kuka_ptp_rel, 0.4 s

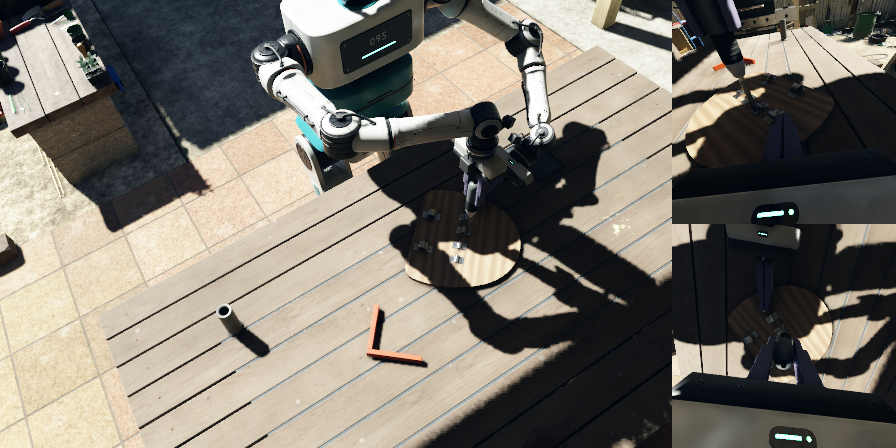R joints 92 2 -93 68 -87 88 -24, 500 33 172, 0 0 -100, 100 -1 0, 31. L joints 36 46 -62 81 -54 54 -95, 438 87 28, -1 -89 -45, -100 1 0, 2. Torso joints 366. Base. Camera 1113 -584 1287, -54 21 -81, 51 85 -12

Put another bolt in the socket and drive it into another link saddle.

R: GRIP(21.8)
L: GRIP(0.0)
